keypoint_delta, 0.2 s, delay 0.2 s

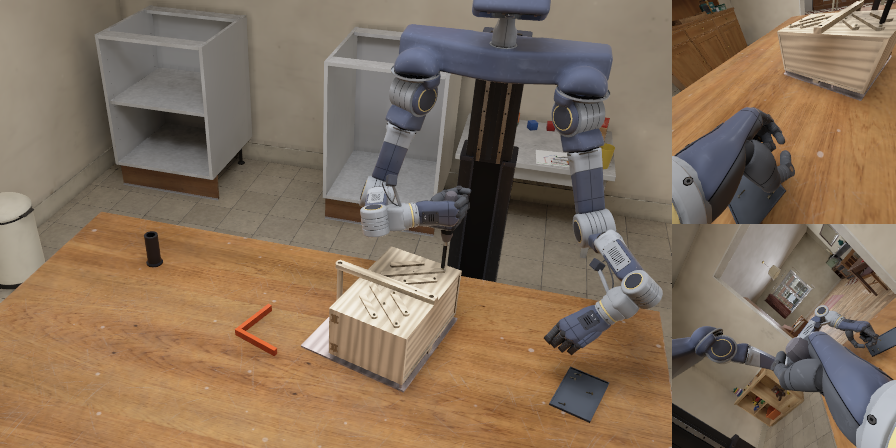R 334 871 1522, 72 -6 70, 69 -12 -72, 0, tips 35 64 103, 20 38 67, 5 37 67, -9 33 63, -22 31 60. L 549 1143 1302, -21 91 37, 88 1 48, 3, tips 18 -34 107, 18 -60 108, 6 -43 74, -10 -40 66, -21 -39 60. Base. Camera 1230, 1 53 85, 100 -2 0

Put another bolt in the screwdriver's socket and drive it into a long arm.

R504470501495515504496515505t499500500i501506492m500507493r498510491l500509486 L500500501t500500500i500500500m500500500r500500500l500500500 B500500500
